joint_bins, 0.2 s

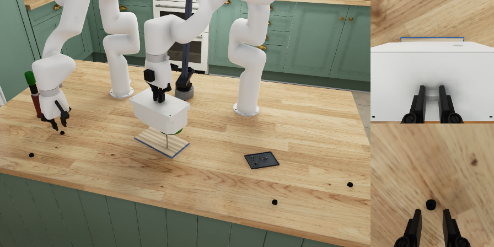R joints 21 9 -34 140 9 33 -81, 461 -433 58, 0 0 -100, 87 -50 0, 30. L joints 31 0 13 118 0 62 -159, 398 8 224, 0 0 -100, 39 92 0, 17. Camera 1362 370 815, -79 -21 -58, -26 97 0

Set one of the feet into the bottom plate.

128 128 128 128 128 128 128 85 128 128 128 128 128 128 129 0
